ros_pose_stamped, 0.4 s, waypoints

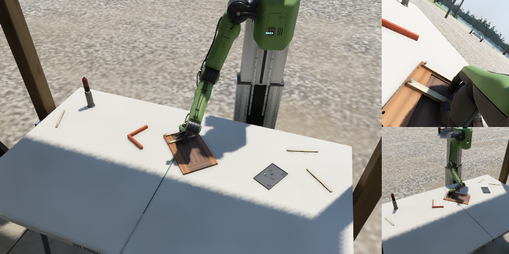R 245 -410 6, -6 -5 -100, -92 -37 8, 0, tips 19 38 107, 19 53 108, 6 45 64, -10 42 57. Base. Camera 1519 -227 1197, -76 -8 -65, -10 99 -1
pose: {position: {x: 0.2447, y: -0.4102, z: 0.0060}, orientation: {x: 0.828, y: -0.559, z: -0.013, w: 0.037}}
gripper: {position: 0.0000}
thumb: {thumb_x: 0.0185, thumb_y: 0.0379, thumb_z: 0.1065}
index: {index_x: 0.0194, index_y: 0.0529, index_z: 0.1076}
middle: {middle_x: 0.0064, middle_y: 0.0446, middle_z: 0.0642}
ring: {ring_x: -0.0102, ring_y: 0.0422, ring_z: 0.0573}
base: {forward: 0.0000, left: 0.0000, turn_left: 0.000}

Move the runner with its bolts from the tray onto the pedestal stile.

pose: {position: {x: 0.2438, y: -0.4097, z: 0.0046}, orientation: {x: 0.828, y: -0.559, z: -0.013, w: 0.036}}
thumb: {thumb_x: 0.0192, thumb_y: 0.0416, thumb_z: 0.1046}
index: {index_x: 0.0197, index_y: 0.0499, index_z: 0.1059}
middle: {middle_x: 0.0064, middle_y: 0.0447, middle_z: 0.0641}
ring: {ring_x: -0.0102, ring_y: 0.0414, ring_z: 0.0579}
